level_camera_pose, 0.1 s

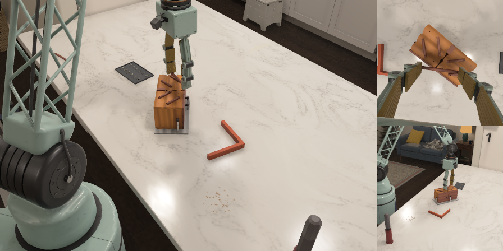R -36 661 1035, 1 100 -1, -49 2 87, 98. Base. Camera 822, 0 65 76, 100 0 0
R491665509501600499451502587098 B500500500

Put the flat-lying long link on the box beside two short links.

R486668516500600500437499578094
